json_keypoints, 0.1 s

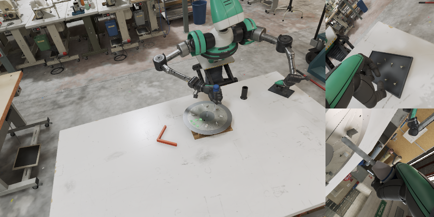R 635 -280 175, 99 -9 -9, 8 99 -14, 0, tips 35 64 103, 20 37 69, 6 36 69, -9 32 65, -21 30 63. L 544 243 13, -1 0 -100, 97 -23 -1, 3, tips 17 -34 106, 18 -60 108, 6 -43 74, -10 -41 66, -21 -39 60. Base. Camera 1561 -770 1064, -75 12 -66, 26 96 -13
{"right": {"points": [516.1, -269.0, 185.1, 634.3, -289.9, 176.3, 635.9, -270.2, 173.5], "thumb": [35.2, 63.9, 102.5], "index": [20.1, 37.2, 68.7], "middle": [5.9, 35.6, 68.7], "ring": [-8.8, 31.6, 64.8], "little": [-21.2, 29.9, 62.7]}, "left": {"points": [544.4, 243.1, 132.6, 554.8, 240.6, 12.5, 532.7, 245.8, 12.6], "thumb": [17.2, -33.9, 106.3], "index": [18.1, -59.8, 107.9], "middle": [6.3, -43.4, 73.9], "ring": [-10.4, -40.5, 66.3], "little": [-21.0, -38.7, 60.0]}, "base": [0.0, 0.0, 0.000]}

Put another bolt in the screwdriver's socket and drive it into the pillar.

{"right": {"points": [515.9, -268.7, 181.2, 634.2, -289.4, 173.4, 635.8, -269.7, 170.6], "thumb": [34.2, 65.9, 101.7], "index": [21.7, 44.3, 57.7], "middle": [5.3, 43.6, 57.7], "ring": [-9.4, 40.6, 52.8], "little": [-21.4, 38.7, 47.3]}, "left": {"points": [545.0, 242.8, 132.5, 555.2, 240.4, 12.4, 533.4, 245.5, 12.5], "index": [18.0, -59.5, 107.8], "middle": [6.1, -43.1, 74.2], "ring": [-10.4, -40.6, 66.5], "little": [-20.8, -38.7, 60.0]}}
